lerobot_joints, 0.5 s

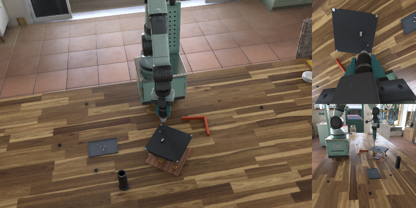R joints 3 17 -2 127 1 36 15, 362 -55 254, 0 0 -100, -34 -94 0, 37. Camera 1272 -223 1213, -71 11 -70, 18 98 -3
{"j1.pos": 2.5, "j2.pos": 17.2, "j3.pos": -1.6, "j4.pos": 127.1, "j5.pos": 0.8, "j6.pos": 35.8, "j7.pos": 15.2, "grip.pos": 39}

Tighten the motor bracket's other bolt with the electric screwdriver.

{"j1.pos": 2.5, "j2.pos": 17.7, "j3.pos": -1.6, "j4.pos": 127.7, "j5.pos": 0.8, "j6.pos": 34.3, "j7.pos": 15.1, "grip.pos": 0}
